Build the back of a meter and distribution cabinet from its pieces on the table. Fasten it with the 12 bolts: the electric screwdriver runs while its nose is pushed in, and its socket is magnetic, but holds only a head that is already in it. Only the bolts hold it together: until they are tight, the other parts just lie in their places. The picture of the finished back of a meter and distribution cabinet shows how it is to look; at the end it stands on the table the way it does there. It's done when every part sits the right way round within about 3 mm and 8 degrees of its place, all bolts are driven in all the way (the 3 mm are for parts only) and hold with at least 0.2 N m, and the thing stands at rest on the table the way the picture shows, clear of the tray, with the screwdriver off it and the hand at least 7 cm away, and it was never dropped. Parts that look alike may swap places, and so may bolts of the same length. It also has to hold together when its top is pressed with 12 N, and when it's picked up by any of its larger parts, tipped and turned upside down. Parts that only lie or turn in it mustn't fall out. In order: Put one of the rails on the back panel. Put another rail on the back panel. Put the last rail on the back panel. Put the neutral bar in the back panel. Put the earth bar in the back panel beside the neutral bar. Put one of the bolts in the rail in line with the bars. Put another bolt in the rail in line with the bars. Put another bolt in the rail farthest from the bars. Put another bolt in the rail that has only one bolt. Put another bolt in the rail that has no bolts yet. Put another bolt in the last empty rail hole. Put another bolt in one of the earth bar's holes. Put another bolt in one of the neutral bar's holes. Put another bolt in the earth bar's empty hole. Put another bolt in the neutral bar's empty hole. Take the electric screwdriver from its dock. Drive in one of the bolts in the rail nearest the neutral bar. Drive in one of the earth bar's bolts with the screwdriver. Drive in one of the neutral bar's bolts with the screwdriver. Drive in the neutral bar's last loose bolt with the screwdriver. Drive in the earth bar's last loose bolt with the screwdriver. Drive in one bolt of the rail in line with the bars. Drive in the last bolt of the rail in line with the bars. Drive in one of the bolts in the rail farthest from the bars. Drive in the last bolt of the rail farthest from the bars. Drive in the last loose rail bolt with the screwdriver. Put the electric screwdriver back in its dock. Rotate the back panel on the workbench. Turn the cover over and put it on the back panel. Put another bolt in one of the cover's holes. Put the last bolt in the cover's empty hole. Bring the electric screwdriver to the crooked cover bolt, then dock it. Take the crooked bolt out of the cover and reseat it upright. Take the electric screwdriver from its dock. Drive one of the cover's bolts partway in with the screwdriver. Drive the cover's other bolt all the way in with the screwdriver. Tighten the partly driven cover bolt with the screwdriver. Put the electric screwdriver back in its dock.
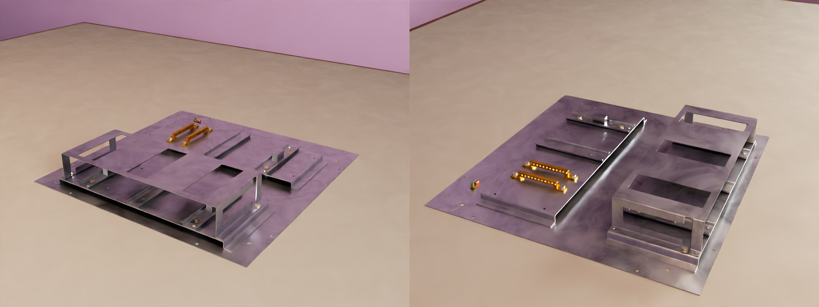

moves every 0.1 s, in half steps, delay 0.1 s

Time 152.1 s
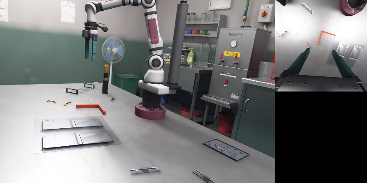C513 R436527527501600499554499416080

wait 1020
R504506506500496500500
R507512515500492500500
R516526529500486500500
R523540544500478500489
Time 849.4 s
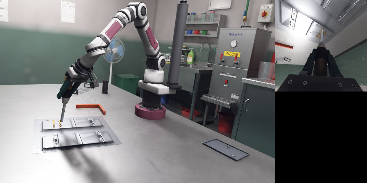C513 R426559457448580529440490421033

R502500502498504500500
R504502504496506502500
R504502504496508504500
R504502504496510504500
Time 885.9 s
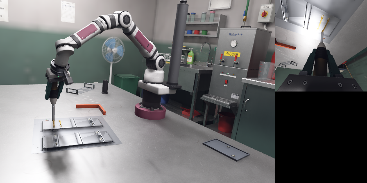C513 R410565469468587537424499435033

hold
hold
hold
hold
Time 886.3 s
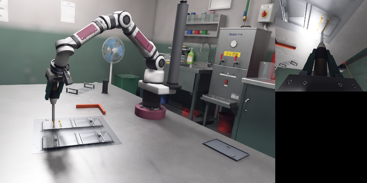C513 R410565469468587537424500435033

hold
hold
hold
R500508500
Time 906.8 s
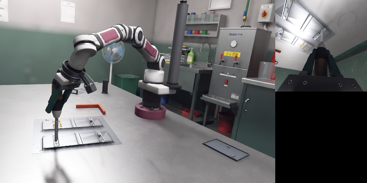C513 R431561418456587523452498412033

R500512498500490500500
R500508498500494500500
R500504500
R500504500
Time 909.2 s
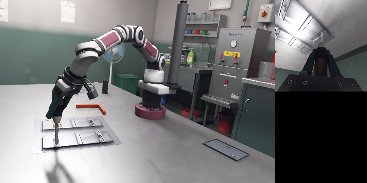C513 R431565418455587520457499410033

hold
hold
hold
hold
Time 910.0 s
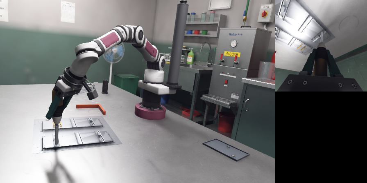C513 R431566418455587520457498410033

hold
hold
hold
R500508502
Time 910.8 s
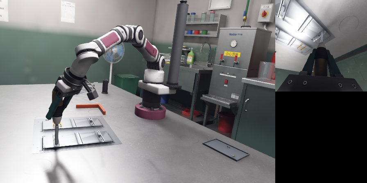C513 R431566418455587520457498410033

hold
hold
hold
hold
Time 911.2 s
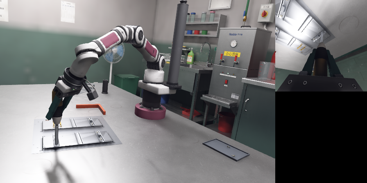C513 R431566418455587520457499410033

hold
hold
hold
hold
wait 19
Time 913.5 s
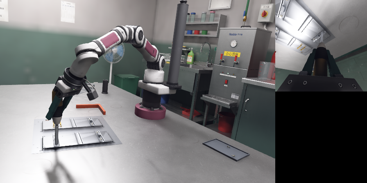C513 R431566418455587520457498410033

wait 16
R500502502
R500496502
R500488502
R504478502
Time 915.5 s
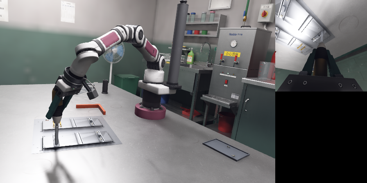C513 R431565418455587520457498410033

R516466507
R529464512
R545470519
R560478527
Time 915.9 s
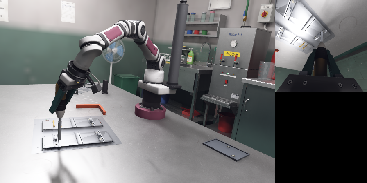C513 R433560419455587520457498410033

R572486531
R578490534
R580496534
R578502534
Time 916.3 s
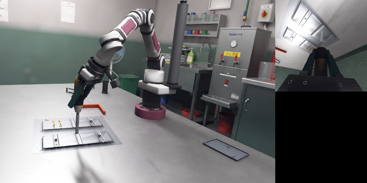C513 R449556425454587519457498410033

R570508531
R558512526
R541512517
R523510510
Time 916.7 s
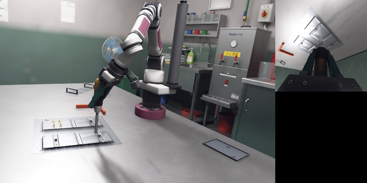C513 R464558432454587520457498410033

R512508505
R504504502500500498500
hold
hold
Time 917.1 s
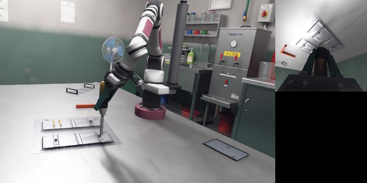C513 R467560433455587520457499410033

hold
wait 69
R500500500
R502504500500498500500
R502510500500496500500
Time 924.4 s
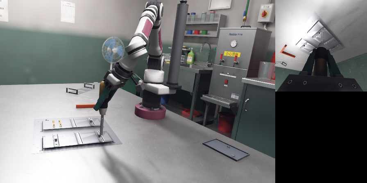C513 R467560433455587520457499410033

R502512498500494502500
R502512498500494502500
R500508500
R500504500
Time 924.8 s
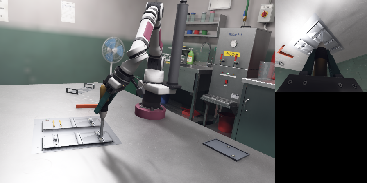C513 R467563433454587518460498408033

R500504500
R500504500
R500506500
R500508500
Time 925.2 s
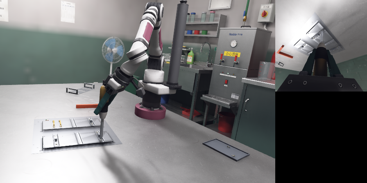C513 R467564433454587518460498408033

R500508500
R500508500
R500508500
R500508500
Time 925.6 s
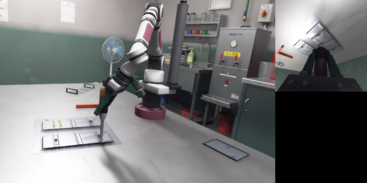C513 R467564433454587518461498408033

R500508500
hold
hold
hold
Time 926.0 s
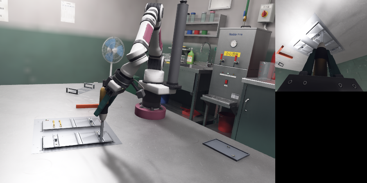C513 R467565433453587519461498408033

R500506500
hold
hold
R500506500
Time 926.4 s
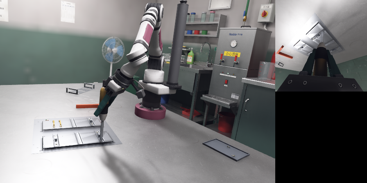C513 R467565433453587519461498408033

hold
R500508500
hold
hold
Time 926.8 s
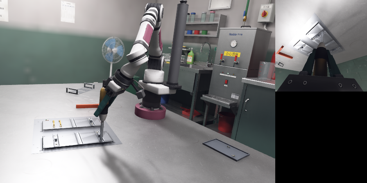C513 R467565433453586519461498408033

hold
hold
hold
R500506502
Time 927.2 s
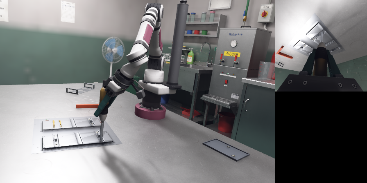C513 R467565433453586519461498408033

hold
R500506500
R500508500
hold
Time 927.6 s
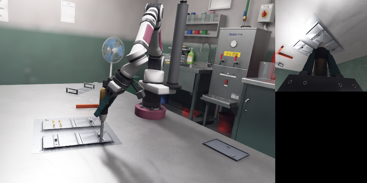C513 R467566433453586519460498408033

hold
hold
hold
hold
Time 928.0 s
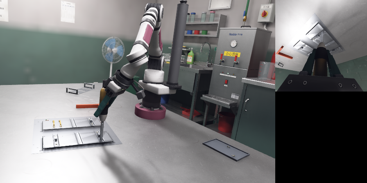C513 R467566433453587519460498408033

hold
R500508500
hold
hold
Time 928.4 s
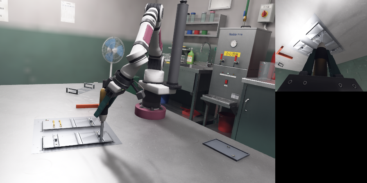C513 R467566433453586519461499408033

hold
hold
hold
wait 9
R500504502
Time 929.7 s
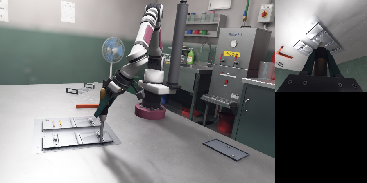C513 R467566433453586519461498408033

R500500502
R500492500
R500482502
R495472508
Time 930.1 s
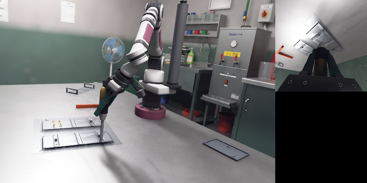C513 R467565433453587518461498408033

R493464516
R488468529
R481476543
R478488547
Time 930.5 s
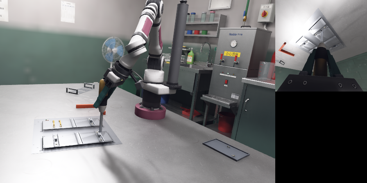C513 R465558438454587518461498408033

R478500547502502498500
R483508537
R490510521
R495508510
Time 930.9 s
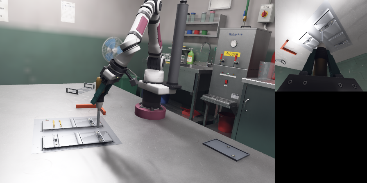C513 R461559447455587519460499408033

hold
R500502500
hold
hold
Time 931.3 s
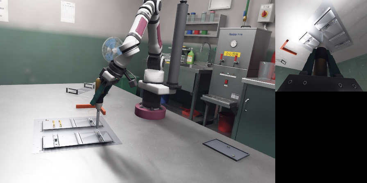C513 R460560448455587519460499408033

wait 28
R500500500500498500500
R500506500500494500500
R500510500500494498500
R500512498500494498500
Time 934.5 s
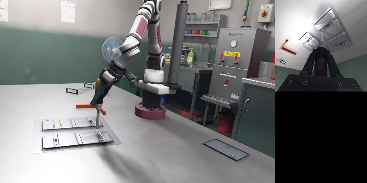C513 R460561447454587518462499408033

R500512498
R500508500
R500504500
R500502500
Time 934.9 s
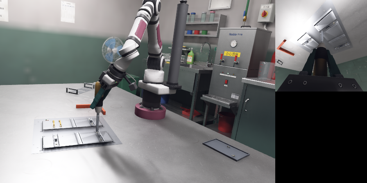C513 R460563447454587517464499407033

R500504500
R500508500
R500510500
R500508500
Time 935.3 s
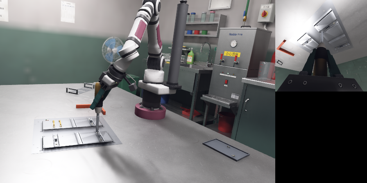C513 R460564447454587517464499407033

R500508500
R500508500
R500508500
hold
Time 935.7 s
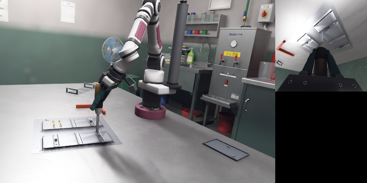C513 R460565447455587517464500407033

hold
hold
hold
hold
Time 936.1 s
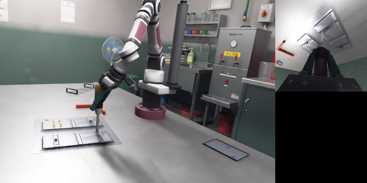C513 R460565447454587517464500407033

hold
R500508500
hold
hold
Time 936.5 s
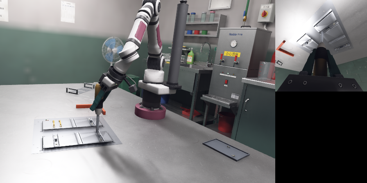C513 R460565447454587517464500407033

hold
hold
hold
R498506502
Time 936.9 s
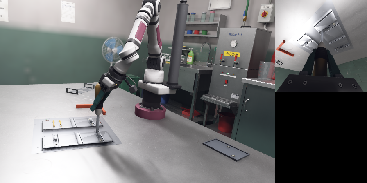C513 R460565447454587517464500407033

hold
R500506500
R500506500
hold
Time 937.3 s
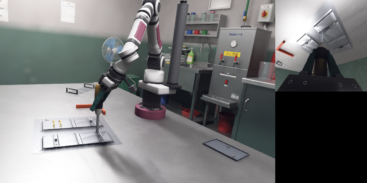C513 R460565447455587517464500407033

hold
hold
R500508502
hold
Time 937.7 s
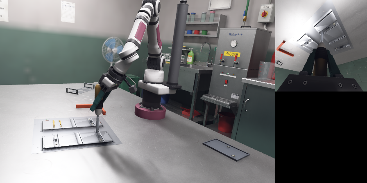C513 R460566447454587517464500407033

hold
hold
hold
hold
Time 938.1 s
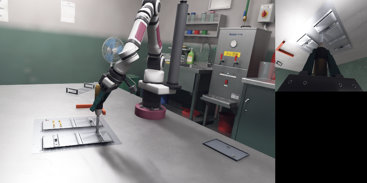C513 R460566447454587517464499407033

hold
R498506500
hold
R500508500
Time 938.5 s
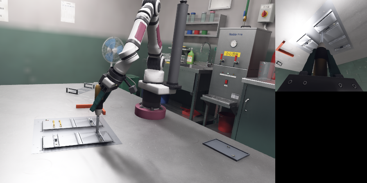C513 R460566447454587517465499406033

hold
hold
hold
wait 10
R498502502
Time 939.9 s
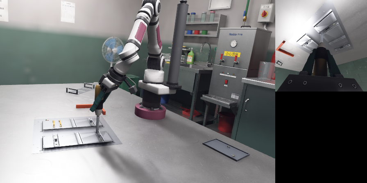C513 R460566447454587517464500407033

R498496502
R498484502
R498472506
R493462520
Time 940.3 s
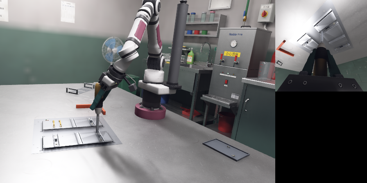C513 R460564447455588517464499407033

R486464533
R476472552500500502500
R471482566
R471496566
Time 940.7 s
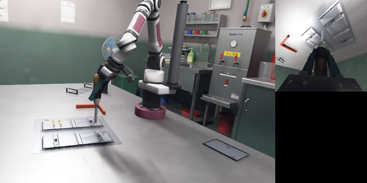C513 R456557456454587516465498406033

R476506558502500502500
R483512541
R490512525
R497508512
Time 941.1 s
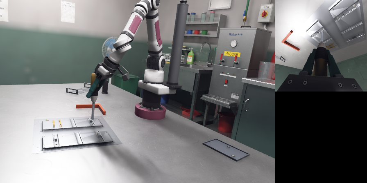C513 R451559467453587516465498406033

R500504504
hold
hold
hold
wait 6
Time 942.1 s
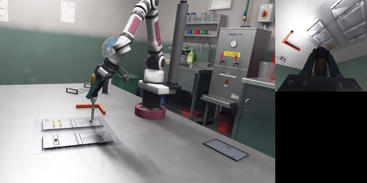C513 R451560468453587516465499406033

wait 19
R500500500500502500500
R500506500500504500500
R502510500500506500500
R502512500500508500500
R502512500500508500500
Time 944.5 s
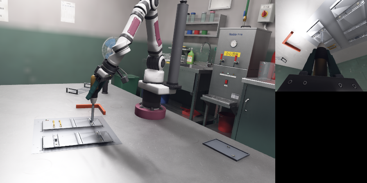C513 R451561468454587518462499407033

R502508500
R500504500
R500504500
R500506500
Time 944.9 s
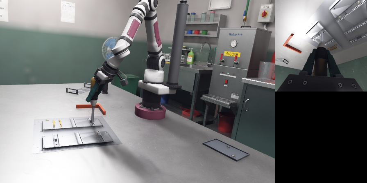C513 R451563468454587519459499409033

R500508500
R500508500
R500508500
R500508500
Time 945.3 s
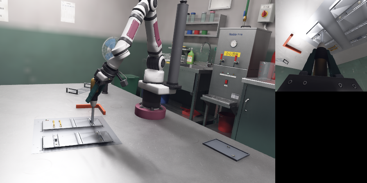C513 R451564468454587520459499409033

R500508500
hold
R500506500
hold
